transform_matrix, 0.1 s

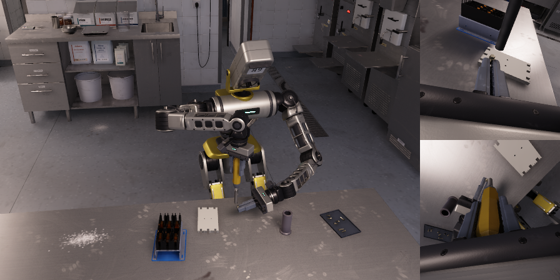R 444 -166 1029, 0 -1 -100, -78 -63 0, 29. L 449 -147 848, 1 -97 -23, -100 -1 1, 3. Base. Camera 1615 -610 1864, -84 24 -49, 28 96 0
right matrix: 0.630 -0.776 0.002 0.444 -0.776 -0.630 -0.006 -0.166 0.006 0.002 -1.000 1.029; gripper: 0.029
left matrix: 0.016 -1.000 0.005 0.449 -0.227 -0.009 -0.974 -0.147 0.974 0.015 -0.227 0.848; gripper: 0.003
base: 0.000 0.000 0.000

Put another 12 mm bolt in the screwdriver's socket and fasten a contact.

right matrix: 0.630 -0.776 0.004 0.444 -0.776 -0.630 -0.007 -0.166 0.008 0.001 -1.000 1.030; gripper: 0.000
left matrix: 0.007 -1.000 0.008 0.449 -0.225 -0.009 -0.974 -0.158 0.974 0.005 -0.225 0.846; gripper: 0.000
